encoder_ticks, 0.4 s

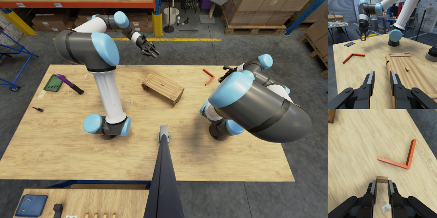R joints -43 -21 141 120 65 -105, 431 -446 146, 29 30 -91, 87 -48 12, 21. L joints 2 33 74 47 37 25, 579 71 245, -55 -78 -30, -82 57 0, 30. Camera -103 0 839, 38 0 -93, 1 -100 0
1559,1810,3651,3416,2793,849,21,2076,2426,2891,2582,2466,2331,30

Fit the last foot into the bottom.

1620,1818,3692,3472,2604,935,0,2117,2573,2724,2297,2380,2110,30
